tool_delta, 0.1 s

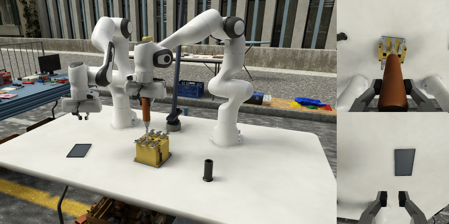R -450 473 1199, 0 100 0, -100 0 2, 20. L -108 364 1104, 1 100 0, -93 0 36, 37. Camera 689, 0 35 94, 100 0 0

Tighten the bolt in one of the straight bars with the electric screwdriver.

R500500500 L500500503500500500463
